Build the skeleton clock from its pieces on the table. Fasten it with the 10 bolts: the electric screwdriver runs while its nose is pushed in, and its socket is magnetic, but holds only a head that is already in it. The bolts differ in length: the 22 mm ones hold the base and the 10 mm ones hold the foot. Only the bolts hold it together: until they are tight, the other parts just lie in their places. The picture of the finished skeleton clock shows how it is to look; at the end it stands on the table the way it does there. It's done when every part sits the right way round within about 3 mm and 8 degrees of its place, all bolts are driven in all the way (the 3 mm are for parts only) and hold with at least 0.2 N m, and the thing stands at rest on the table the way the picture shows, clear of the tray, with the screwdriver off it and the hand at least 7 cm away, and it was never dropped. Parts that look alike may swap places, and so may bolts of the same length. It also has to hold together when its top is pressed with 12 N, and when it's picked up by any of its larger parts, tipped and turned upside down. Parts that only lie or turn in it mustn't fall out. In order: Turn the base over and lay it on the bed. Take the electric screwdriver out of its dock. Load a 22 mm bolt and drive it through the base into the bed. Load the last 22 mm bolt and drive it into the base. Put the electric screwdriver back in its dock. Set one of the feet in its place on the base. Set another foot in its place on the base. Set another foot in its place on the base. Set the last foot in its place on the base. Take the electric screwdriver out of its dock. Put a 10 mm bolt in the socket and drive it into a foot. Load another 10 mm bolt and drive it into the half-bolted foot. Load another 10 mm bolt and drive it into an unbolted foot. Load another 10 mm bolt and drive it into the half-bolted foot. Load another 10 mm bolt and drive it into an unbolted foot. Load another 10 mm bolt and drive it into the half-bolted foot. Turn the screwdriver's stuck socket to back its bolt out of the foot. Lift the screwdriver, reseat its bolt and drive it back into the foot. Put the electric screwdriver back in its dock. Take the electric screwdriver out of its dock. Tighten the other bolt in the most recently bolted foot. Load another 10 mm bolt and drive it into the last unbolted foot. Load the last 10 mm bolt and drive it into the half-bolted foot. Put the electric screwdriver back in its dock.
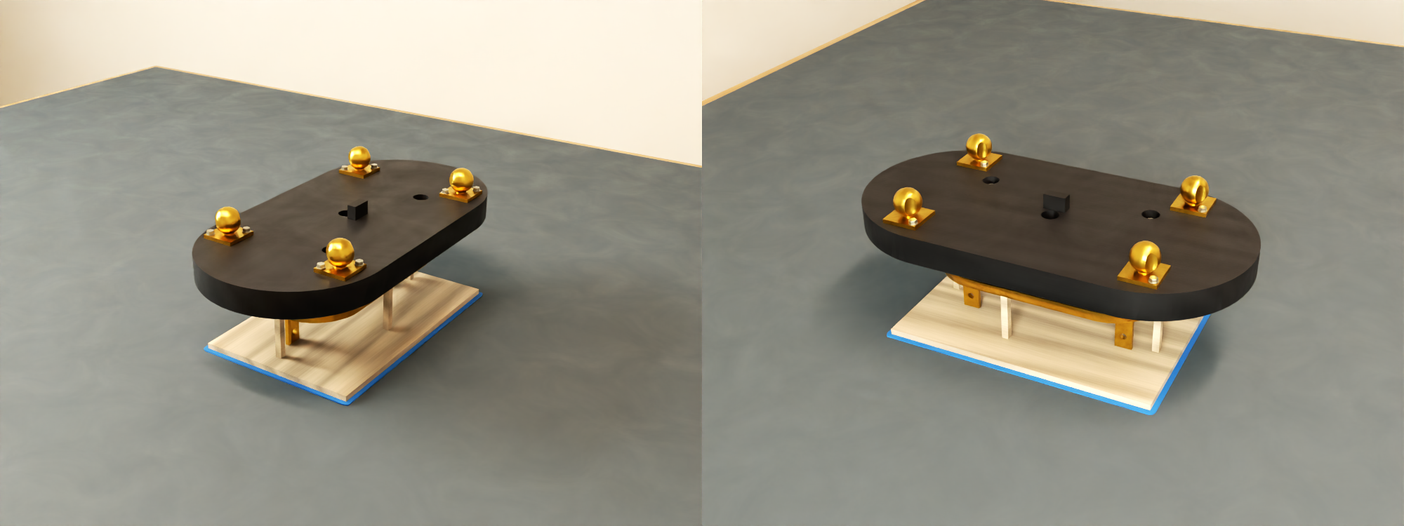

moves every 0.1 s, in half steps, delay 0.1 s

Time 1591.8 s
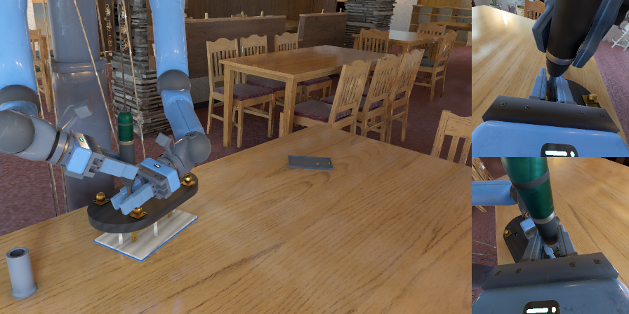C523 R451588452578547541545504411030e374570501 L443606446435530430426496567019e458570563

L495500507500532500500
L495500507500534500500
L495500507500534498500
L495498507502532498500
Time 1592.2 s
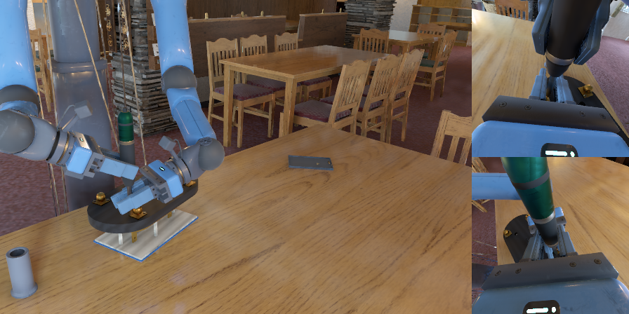C523 R451588452578547541545504411030e374570501 L442606448420529448444496583019e464565552

L495498509502530500500
L497498507500520500500
L498498502500508500500
hold
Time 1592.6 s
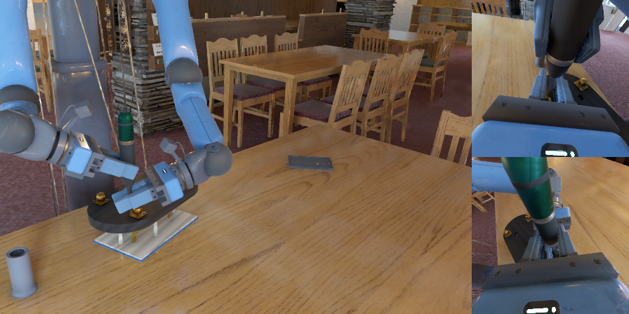C523 R451588452578547541545504411030e374570501 L441606449412529463460497592019e468558540

L498500502500500500481
hold
L500498500
hold
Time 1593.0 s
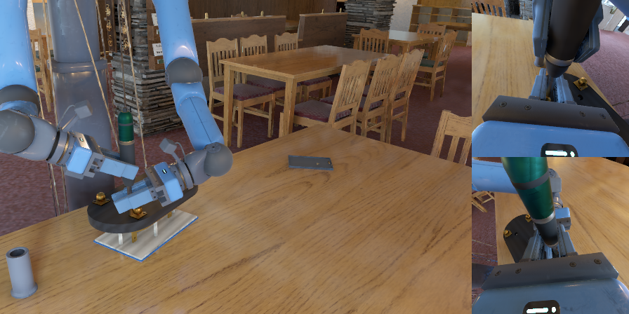C523 R451588452578547541545504411030e374570501 L441606449412529463460496592019e468557540

hold
hold
hold
hold
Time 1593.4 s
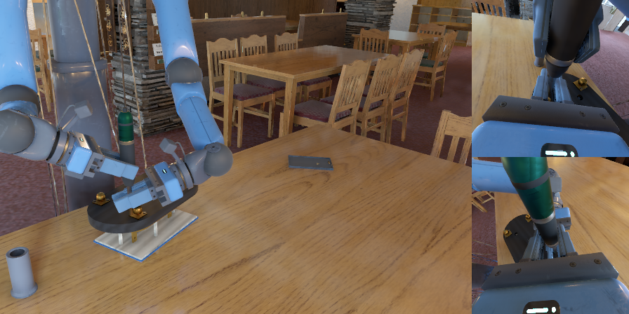C523 R451588452578547541545504411030e374570501 L441606449412529463460496592014e468557540

hold
hold
hold
hold
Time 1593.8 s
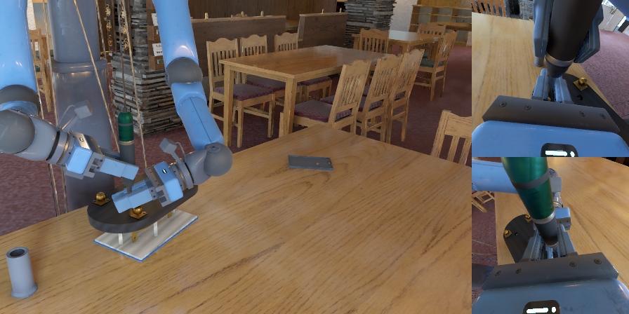C523 R451588452578547541545504411030e374570501 L441606449412529463460496592014e468557540

hold
hold
hold
hold
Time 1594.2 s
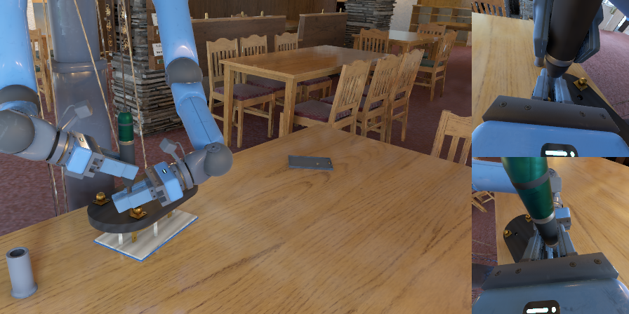C523 R451588452578547541545504411030e374570501 L441606449412529463460496592014e468557540

hold
hold
hold
R496498501 L500500500500498498500
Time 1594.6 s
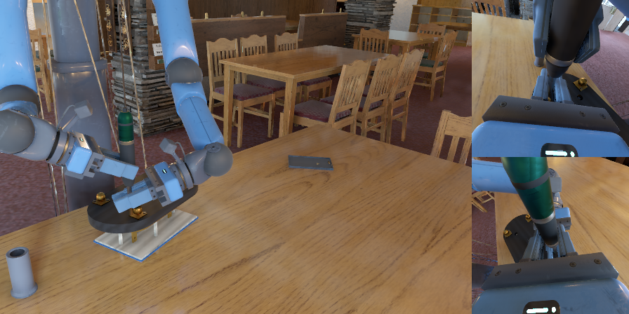C523 R451588452578547541545504411030e374570501 L441606449412529463460496592014e468557540

R496498503497500496500 L500500500497496496500
R497500505495498497500 L500498500496496499500
R501500506494498501500 L502498500496496501500
R505500503495500505500 L502498498498494502500
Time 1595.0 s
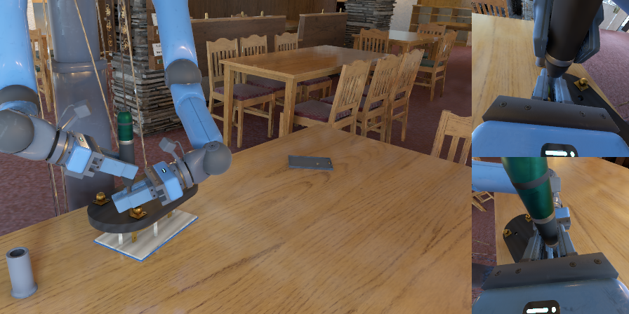C523 R451588453578547541545502411030e373570502 L441606449413529460458498591014e467559542

R504500501499500506500 L502498498501494504500
R500498500500500502500 L502498498502494500500
R496498499501500496500 L500500498501494496500
R492498501499500492500 L500500498499494494500
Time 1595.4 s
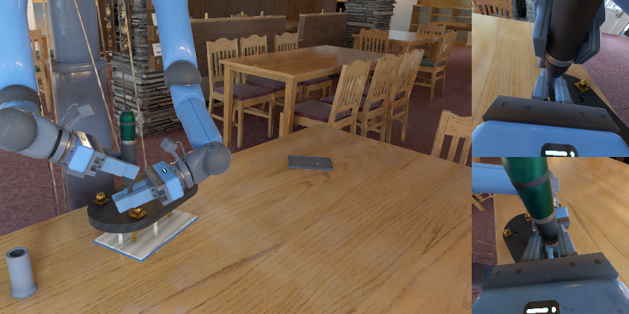C523 R451588453578548541545504411030e374570502 L442606449414529457454496589014e467560544

R490498503497500490500 L500500498497494496500
R497500505495500497500 L500498498498494500500
R503500504496498503500 L502498498499494504500
R505500503497498507500 L502498498499494504500
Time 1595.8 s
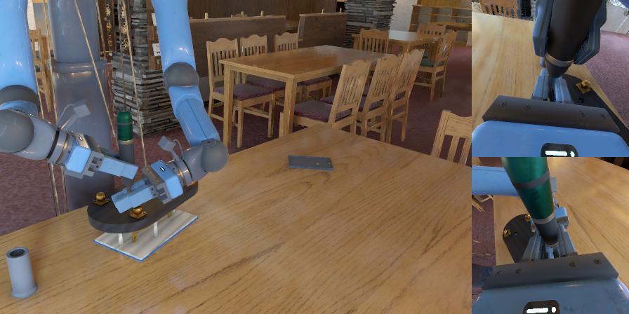C523 R451588453579547540545502411030e373570503 L442606449417529453451498587014e466562547

R506498501499500506500 L502498498501494504500
R502498500500500502500 L502498498502494500500
R496498499501498496500 L499500496501494496500
R490496500498500490500 L498500498499494494500
